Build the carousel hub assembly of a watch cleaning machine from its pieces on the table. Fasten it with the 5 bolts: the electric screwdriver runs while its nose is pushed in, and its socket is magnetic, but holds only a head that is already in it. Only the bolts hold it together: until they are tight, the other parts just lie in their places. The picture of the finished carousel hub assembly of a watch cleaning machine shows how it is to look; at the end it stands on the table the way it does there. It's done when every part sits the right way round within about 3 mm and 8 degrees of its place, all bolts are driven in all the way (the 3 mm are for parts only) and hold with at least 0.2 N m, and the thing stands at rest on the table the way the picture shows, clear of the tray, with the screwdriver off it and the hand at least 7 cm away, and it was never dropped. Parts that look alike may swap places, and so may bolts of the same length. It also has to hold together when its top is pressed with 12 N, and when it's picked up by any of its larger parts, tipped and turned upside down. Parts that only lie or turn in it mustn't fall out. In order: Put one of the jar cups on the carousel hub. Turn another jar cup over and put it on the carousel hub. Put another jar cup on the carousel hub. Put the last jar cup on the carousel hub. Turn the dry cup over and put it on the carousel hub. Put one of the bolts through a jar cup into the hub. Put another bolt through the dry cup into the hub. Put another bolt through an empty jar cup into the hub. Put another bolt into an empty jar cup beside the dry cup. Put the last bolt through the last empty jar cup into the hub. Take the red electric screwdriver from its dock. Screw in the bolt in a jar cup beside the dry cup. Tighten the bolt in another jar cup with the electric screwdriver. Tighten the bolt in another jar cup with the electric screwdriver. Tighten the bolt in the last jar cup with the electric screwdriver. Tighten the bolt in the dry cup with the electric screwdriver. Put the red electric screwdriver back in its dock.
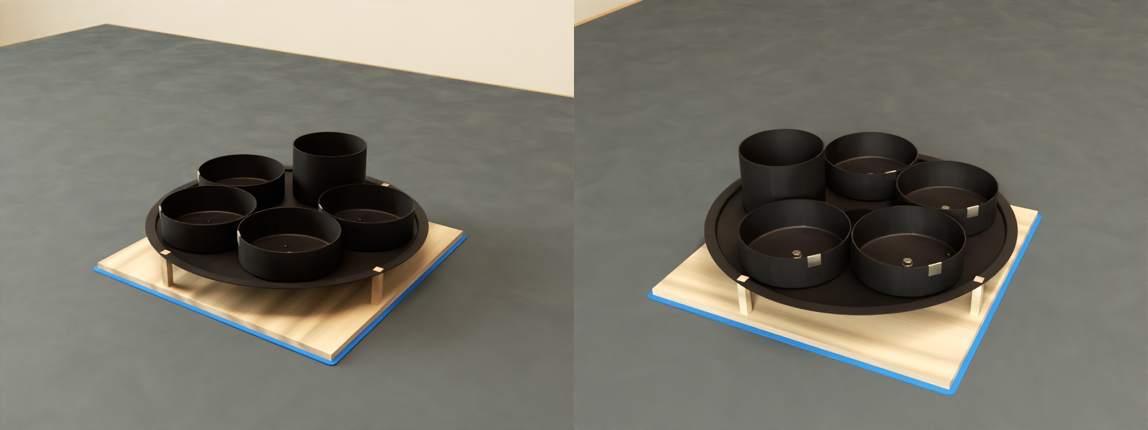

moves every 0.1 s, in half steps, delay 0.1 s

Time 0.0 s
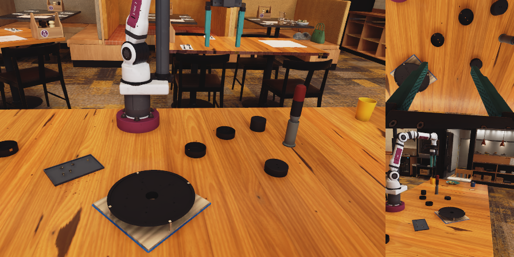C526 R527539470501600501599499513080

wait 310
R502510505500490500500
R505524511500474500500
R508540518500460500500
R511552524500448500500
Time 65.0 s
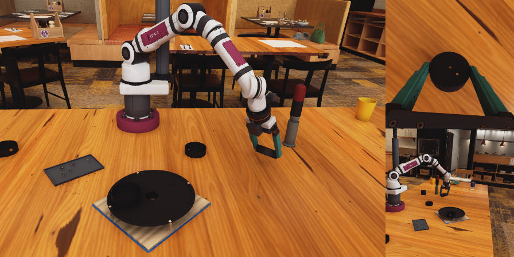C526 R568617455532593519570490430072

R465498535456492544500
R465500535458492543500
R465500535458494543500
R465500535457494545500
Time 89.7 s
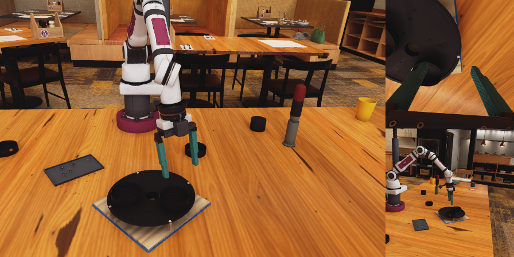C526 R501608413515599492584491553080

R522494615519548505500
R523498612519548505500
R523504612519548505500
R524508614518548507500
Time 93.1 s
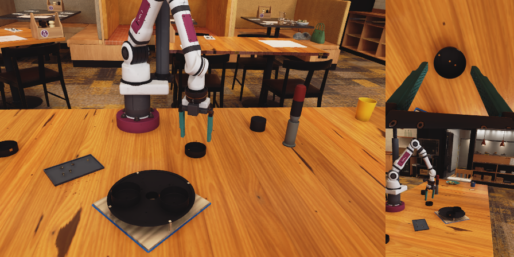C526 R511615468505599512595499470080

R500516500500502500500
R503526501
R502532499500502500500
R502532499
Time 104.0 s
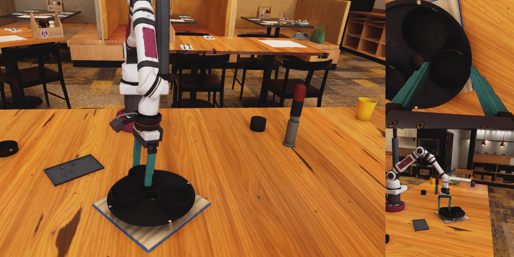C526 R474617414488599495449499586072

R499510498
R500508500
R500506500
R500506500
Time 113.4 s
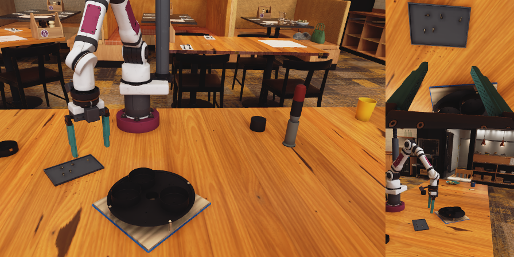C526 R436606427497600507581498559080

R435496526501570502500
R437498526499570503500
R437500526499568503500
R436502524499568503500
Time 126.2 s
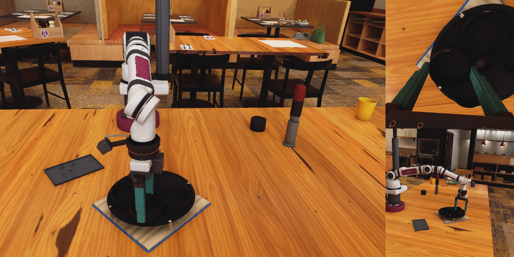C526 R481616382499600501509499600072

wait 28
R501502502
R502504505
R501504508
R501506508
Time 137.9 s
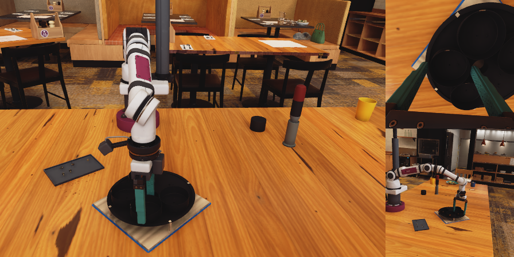C526 R481617384500600501509499600080

R543468558512528493500
R557476580516536493500
R565482594518540492500
R567486597519540494500
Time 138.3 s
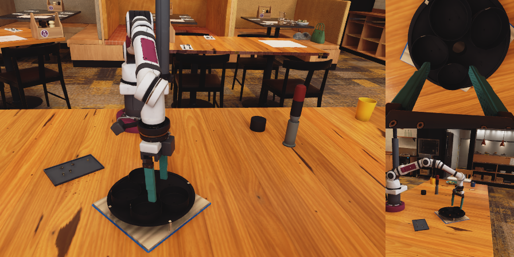C526 R489610395505600507527492596072

R567486597522540495500
R569486596524542494500
R568486595524542496500
R565488594525540498500
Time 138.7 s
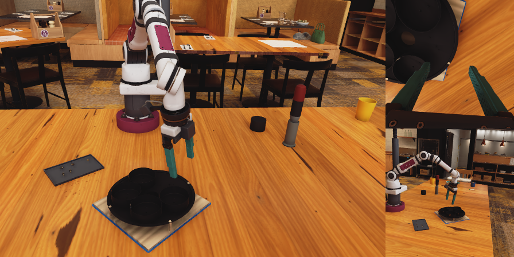C526 R503607416513598518554478581072

R562490595525538498500
R563492597525538498500
R565494598526538499500
R567494597527538501500
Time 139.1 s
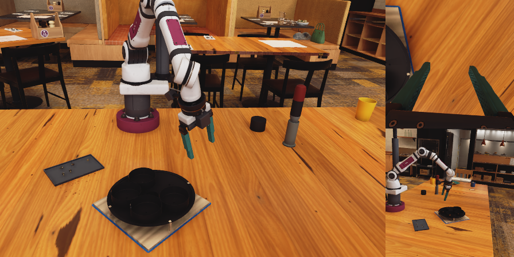C526 R516605436521593529574466558072

R567494597529538502500
R569496596529538502500
R571496596528536503500
R571498597530536504500
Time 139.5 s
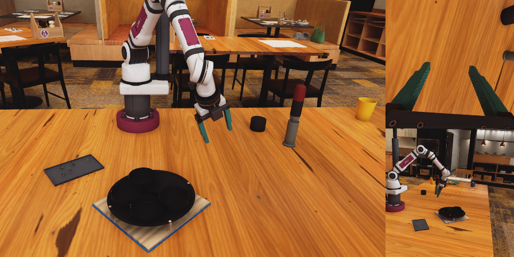C526 R530604456528588539587459528072

R571500597531536506500
R571500596532534508500
R569500592532532508500
R569500592532532508500
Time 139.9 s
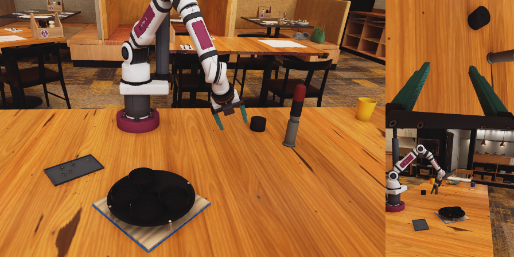C526 R545604477535580549592462496072

R570500594532532508500
R568504595535532509500
R568506595535530511500
R570506594535528511500
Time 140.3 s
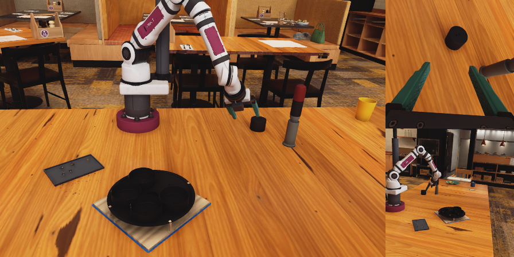C526 R559604497541571557591473467072

R567506588533528511500
R561506578531524510500
R548510564526520508500
R529522540516512506500
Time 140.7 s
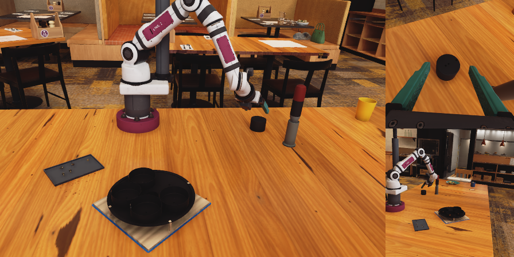C526 R572605515547561564584492446072

R514528518508506503500
R506520504
R503508501502502499500
hold
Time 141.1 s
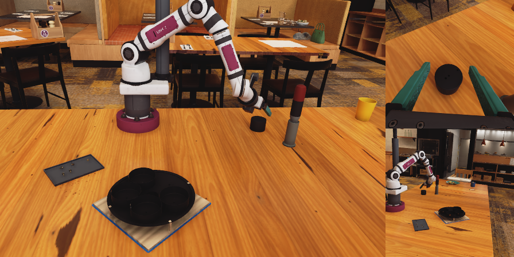C526 R576610521548558566581500441072

hold
hold
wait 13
R501506502
R503518503
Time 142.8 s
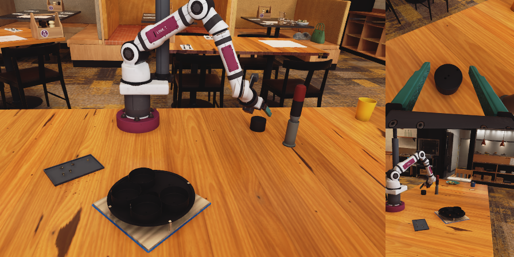C526 R576610521549557566581500441072

R504530505
R502538504
R498542501
R500540500
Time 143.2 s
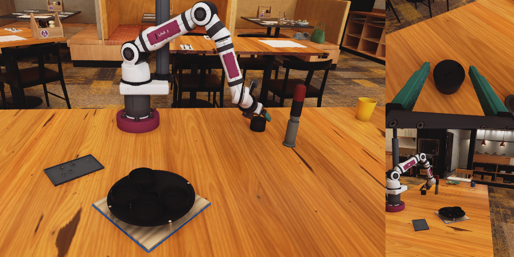C526 R577617522548557566581500441072

R500534500
R500526500
R500516500
R500506500
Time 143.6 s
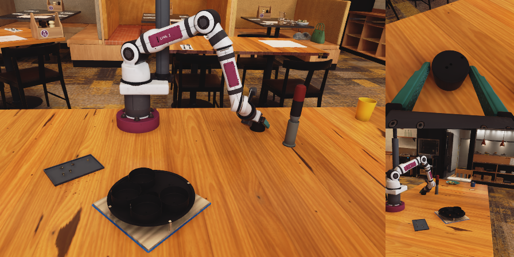C526 R577624522548557566581500441072

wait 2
R500500500500500500460
R500500500500500500460
R500500500500500500460
R500500500500500500460
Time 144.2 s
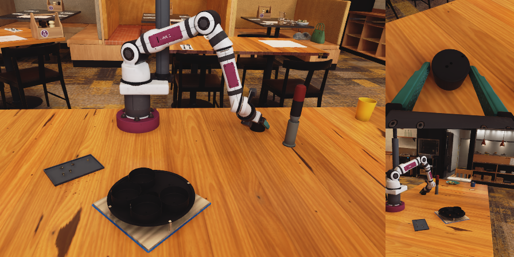C526 R577624522549557566581500441068

R500500500500500500490
R500500500500500500490
R500500500500500500490
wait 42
R500496500
R500480500
R499466498498500501500
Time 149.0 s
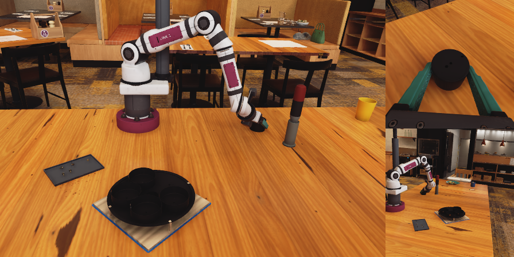C526 R577624522549557566581500441061

R495464493490500507500
R492470486480500515500
R482484469469498525500
R473494449461498530500
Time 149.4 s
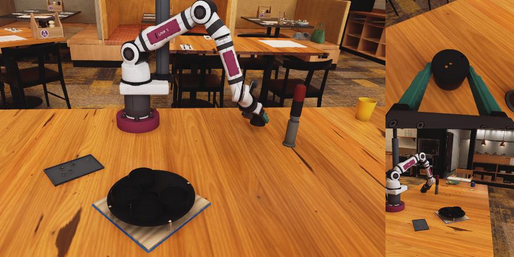C526 R576617520546564561580499440061

R471498439457500532500
R470500437455502533500
R469502435455500533500
R469502435457500532500
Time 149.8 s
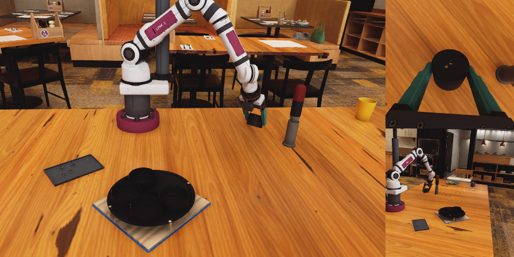C526 R570616509529587539581500441061

R469502435457500532500
R467502431455500533500
R465504426451500537500
R462506423447502539500
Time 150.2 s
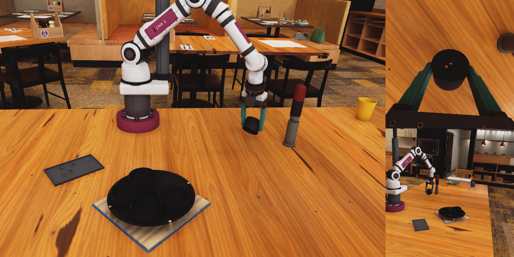C526 R564616495508599511581500441061

R461506421443502540500
R461506421443500540500
R466506428448500536500
R472506442458500529500
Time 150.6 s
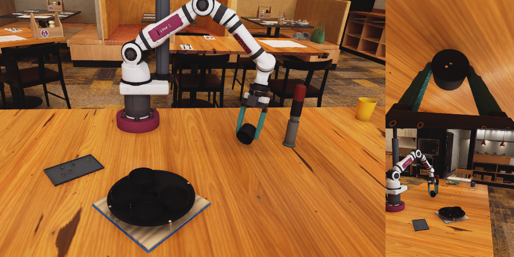C526 R556618479481594474581500441061

R482512464471500519500
R491520484483498512500
R496520495
R499514498
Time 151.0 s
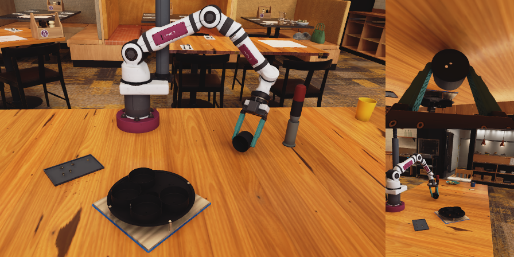C526 R552620471467582454581500441061

R500508500
R500506500
R498506501
hold
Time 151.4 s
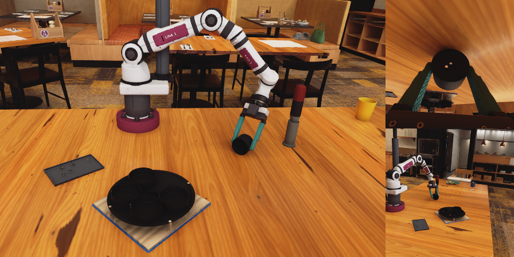C526 R551623470467582453581500442061

R498504501
hold
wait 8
R498504501500502500514
R498504501500502500511
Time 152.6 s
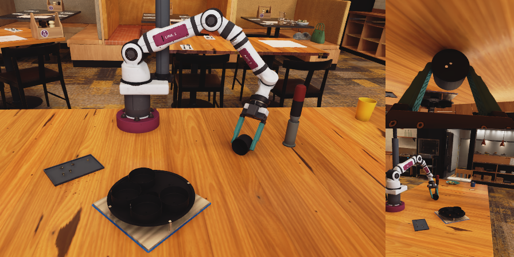C526 R551623470467582453581499441061

hold
hold
hold
hold
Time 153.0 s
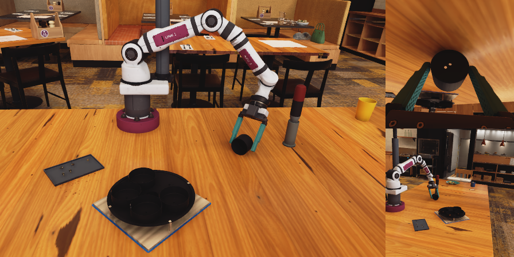C526 R551623470467582453581499441072

R500500500505500498500
R500500500515500489500
R503502501526500480500
R502502504536500473500
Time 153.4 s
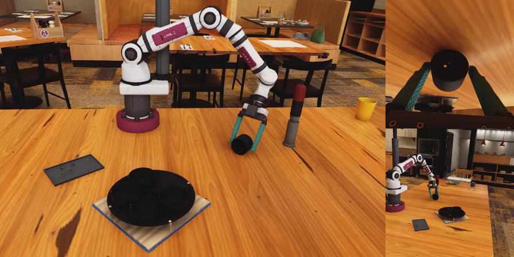C526 R551623471471587459581499441072

R504502505543500468500
R504500505548500466500
R503498503547500464500
R503498503549500463500
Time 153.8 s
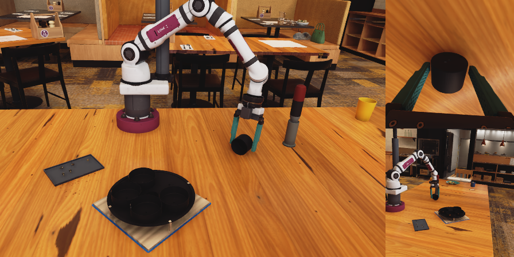C526 R552623471493599489581499441072

R503500503549500463500
R504498505549500463500
R504498505547500464500
R504498505549500463500
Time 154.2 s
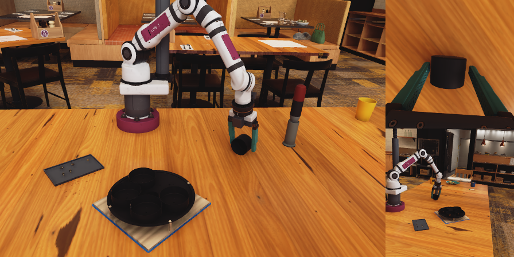C526 R553623472519595523580499440072

R504498505549500463500
R504496505549500463500
R504496505549500463500
R502496504548500461500
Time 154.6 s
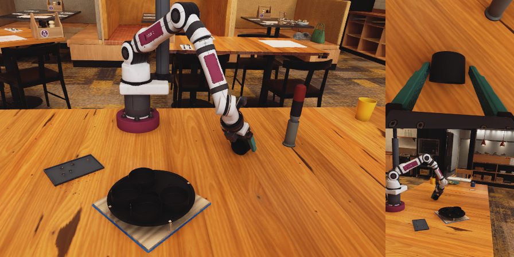C526 R553623472541574554580500440072

R502496504547500462500
R502496504546500465500
R502496504541500469500
R499496503534500474500
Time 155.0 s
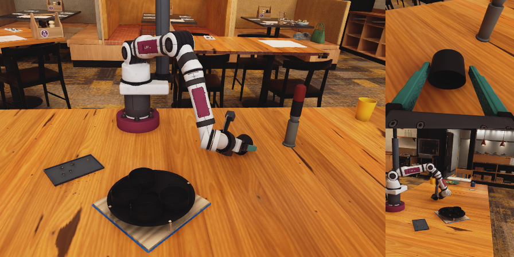C526 R554622473555539573580499440072

R499498503525500482500
hold
hold
hold
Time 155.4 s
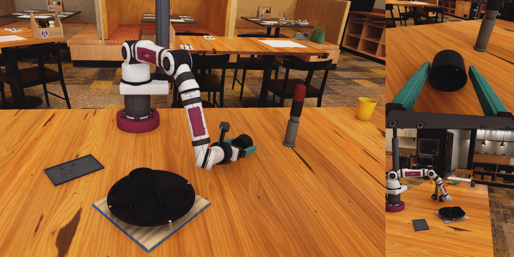C526 R554621473559522578580500440072

hold
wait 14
R503502503
R504502505500500500460
R502500504500500500460
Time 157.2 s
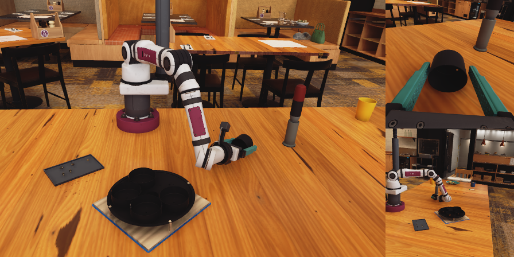C526 R554621474559523578580500440072

R500500500500500500460
R500500500500500500460
R500500500500500500490
R500500500500500500490
R500500500500500500490
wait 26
R500494500
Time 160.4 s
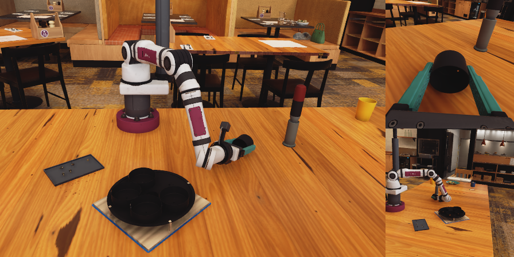C526 R554621474559523578580500440061

R499478498501500502500
R494466492500502511500
R483468481500504524500
R468476468502506539500
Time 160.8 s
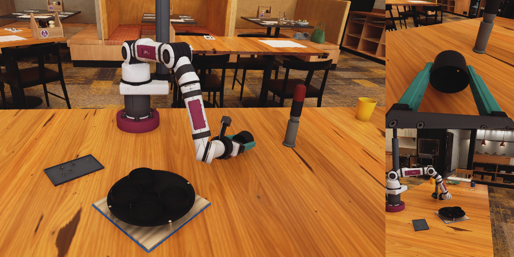C526 R553617473558526577579504439061

R452480456501510552500
R443480444499512562500
R438480438496516565500
R437482436496520565500
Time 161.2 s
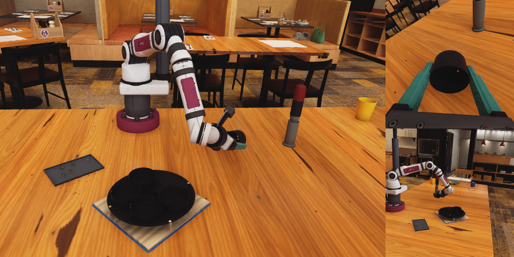C526 R543612462550548572566532432061

R435484437493524564500
R432486436492528565500
R430488435489530564500
R428490431487532560500
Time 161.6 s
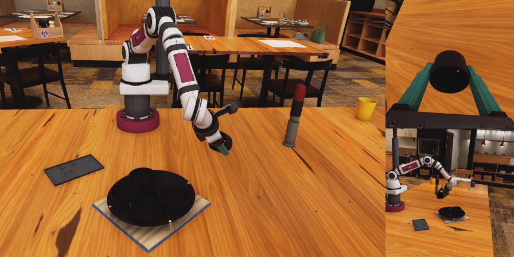C526 R529609449536571560531552420061

R428492431485534559500
R431496432481538556500
R430498430479540555500
R427500429478540554500
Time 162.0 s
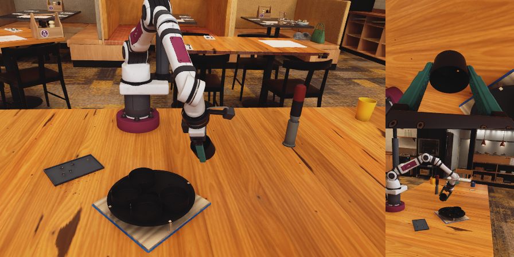C526 R515607434517588544488546412061

R427502429474542551500
R430502430473542547500
R436502434471538543500
R446508447472534536500
